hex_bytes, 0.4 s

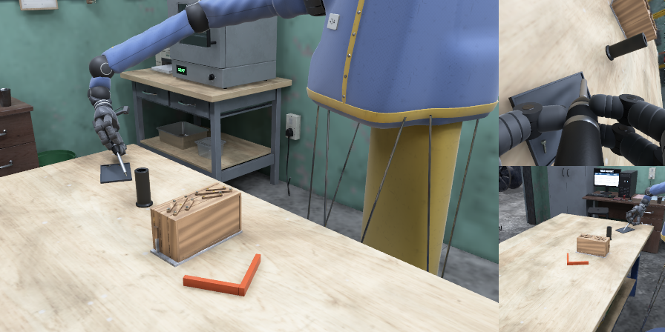R -437 523 1486, 38 51 -77, -23 -76 -61, 16, tips 0 -24 159, 15 16 159, -15 13 160. Base. Camera 593, 0 37 93, 100 0 0

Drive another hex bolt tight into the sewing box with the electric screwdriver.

8278437DE8137E9809FF6800800800800800800800800800800800800
